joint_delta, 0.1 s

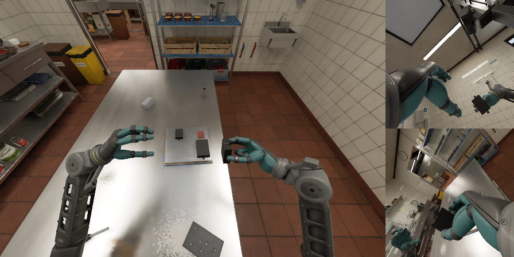R joints -1 23 6 137 72 -64 71, 437 -120 1102, 1 100 -8, 97 -2 -23, 42, tips 15 16 125, 23 73 125, 6 73 125, -10 43 56. L joints 6 25 4 121 128 -58 -57, 428 130 1148, 16 -96 -23, -12 21 -97, 80, tips 15 -1 126, 23 -96 126, 6 -97 126, -10 -40 65. Torso joints 325. Base. Head 0 52. Camera 235 0 1482, 61 0 -79, 0 -100 0

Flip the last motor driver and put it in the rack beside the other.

R511438423468506567445485t503528493i499487497m500487496r500500500 L503486465511477520493512t500509498i500496499m500497500r500500501
